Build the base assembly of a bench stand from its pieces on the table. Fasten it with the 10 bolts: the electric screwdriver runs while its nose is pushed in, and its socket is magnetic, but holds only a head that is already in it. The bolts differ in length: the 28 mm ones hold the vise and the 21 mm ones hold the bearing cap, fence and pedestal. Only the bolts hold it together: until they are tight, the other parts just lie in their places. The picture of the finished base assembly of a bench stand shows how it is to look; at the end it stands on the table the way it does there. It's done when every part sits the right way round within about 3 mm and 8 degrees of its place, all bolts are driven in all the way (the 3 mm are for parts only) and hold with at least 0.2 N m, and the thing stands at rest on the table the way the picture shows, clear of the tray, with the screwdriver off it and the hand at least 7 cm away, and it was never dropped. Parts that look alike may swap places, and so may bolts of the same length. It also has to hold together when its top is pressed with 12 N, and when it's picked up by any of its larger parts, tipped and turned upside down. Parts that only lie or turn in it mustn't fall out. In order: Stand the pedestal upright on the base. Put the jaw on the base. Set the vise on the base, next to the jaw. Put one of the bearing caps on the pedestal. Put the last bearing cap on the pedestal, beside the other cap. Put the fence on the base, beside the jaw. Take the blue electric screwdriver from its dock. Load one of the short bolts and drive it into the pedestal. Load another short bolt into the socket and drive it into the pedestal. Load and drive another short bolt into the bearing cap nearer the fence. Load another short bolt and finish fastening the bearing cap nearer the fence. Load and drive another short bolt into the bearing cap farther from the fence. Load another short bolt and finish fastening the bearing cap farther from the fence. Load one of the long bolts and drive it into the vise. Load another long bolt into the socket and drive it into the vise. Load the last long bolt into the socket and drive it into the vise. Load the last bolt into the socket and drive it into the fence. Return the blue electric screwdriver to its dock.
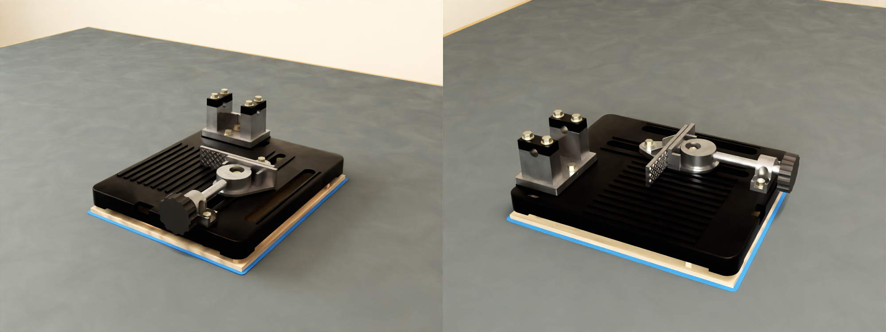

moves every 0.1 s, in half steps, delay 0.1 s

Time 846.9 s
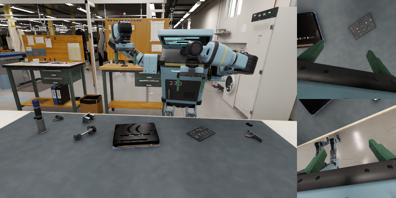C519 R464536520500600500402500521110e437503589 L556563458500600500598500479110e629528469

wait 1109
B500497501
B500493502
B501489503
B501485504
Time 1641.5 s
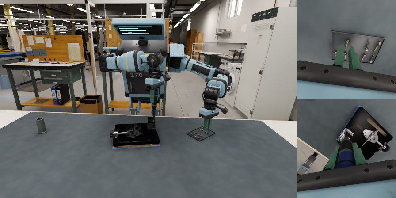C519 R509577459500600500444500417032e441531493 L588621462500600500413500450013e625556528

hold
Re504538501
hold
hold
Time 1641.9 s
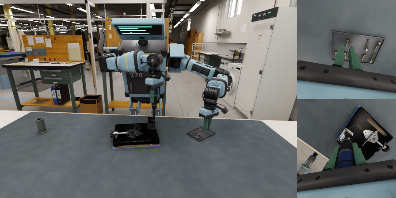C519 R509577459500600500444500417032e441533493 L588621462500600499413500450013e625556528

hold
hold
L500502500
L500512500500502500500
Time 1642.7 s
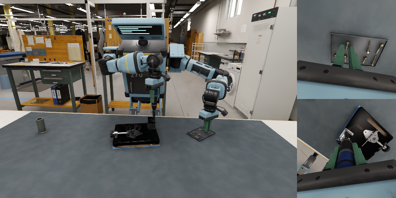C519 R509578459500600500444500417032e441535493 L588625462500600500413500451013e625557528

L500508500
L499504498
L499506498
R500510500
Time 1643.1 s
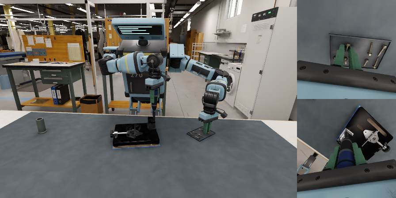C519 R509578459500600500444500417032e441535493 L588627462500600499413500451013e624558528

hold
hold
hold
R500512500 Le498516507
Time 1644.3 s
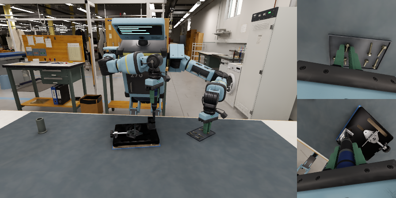C519 R509578459500600500444500417032e441535493 L588627462500600499413500451013e624560529

R500510500 L500502500
L500496500
R500510500 L500484500
L499472498
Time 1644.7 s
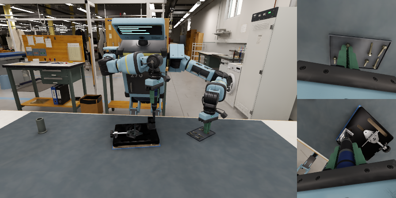C519 R509579459500600500444500417032e441536493 L588627462500600500413500452004e624560529

R500510500 L499468498
L501474497
hold
R500512500
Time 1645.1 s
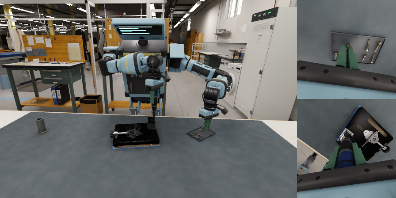C519 R509579459500600500444500417032e441536493 L588621462500600499413500451004e625558529

hold
hold
Le497514503
hold
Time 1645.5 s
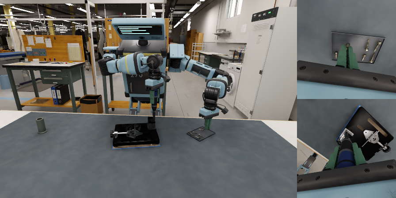C519 R509579459500600500444500417032e441536493 L588621462500600499413500451004e625558529

hold
hold
hold
hold
L500500500
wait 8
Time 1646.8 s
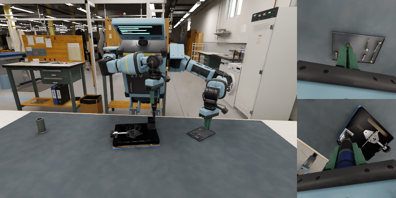C519 R509579459500600500444500417032e441536493 L588621462500600499413500451004e625560529

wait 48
R500506500 L496496499501504502500
R500498500 L488482502499512509500
R500490500 L477470505497524518500
R500482500 L462466512496538528500
R501468504 L446468515492548534500
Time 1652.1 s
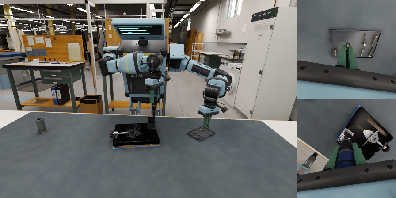C519 R509578459500600500444500417032e441535493 L585617462494600499409494460004e626558531

R504448513 L438472518487554538500
R511438528e504458501 L433478519483554539500
R520434548e503442503 L431482520481554540500
R528446567e502438506 L429484521477552541500
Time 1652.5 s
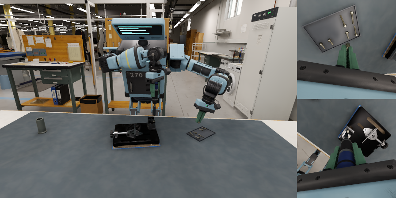C519 R510568462500600500444500417032e442530493 L572611466467594498406467498004e628557534

R531474576e504458505 L429484521471550541500
R526504569 L428486523469548539500e501510516
R517518547 L428484519464544539500
R508522525 L426490517460542540500
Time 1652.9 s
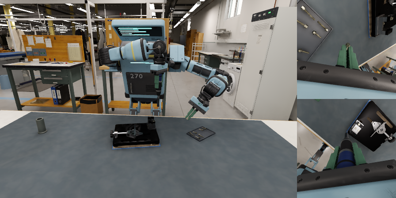C519 R516562477500600500444500417032e442521494 L557608471440580498426446540004e629559538

R501520510 L423496522458540541500
L426490519454536540500
L427490521453534538500
L427490521451530537500
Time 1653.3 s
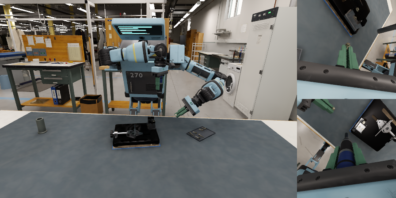C519 R517566480500600500444500417032e442522494 L541606475419559497460448575004e627566541

L428490519447526538500
L430492518447522538500
L434494517449518537500
L442496514454514534500
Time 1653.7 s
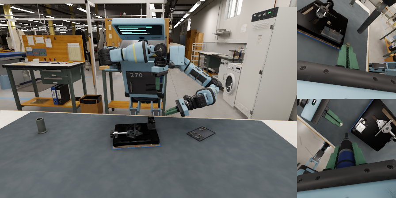C519 R517566480500600500444500417032e442522494 L526604479406533498488474596004e621579544

L455498510466508524500
L469500508477504514500
L484498503
L496500501499500503500
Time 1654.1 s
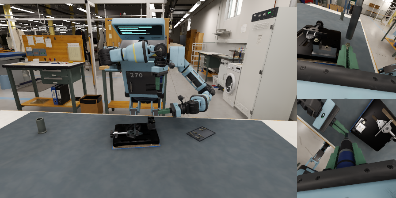C519 R517566480500600500444500417032e442522494 L516603481401514498498499600004e612591547

hold
L500500500500500500500
R500498500 L500500500
hold
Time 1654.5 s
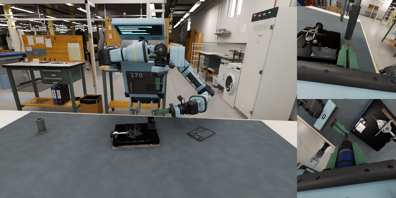C519 R517566480500600500444500417032e442522494 L515603481401513498498500600004e611592547

hold
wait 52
R499502503
R495510504
R491514505
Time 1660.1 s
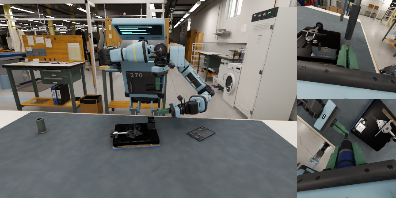C519 R517566480500600500444500417032e442522494 L515603481401513498498500600004e611592547

R492512507
R496508506 L500498500
R499506503
R500506500
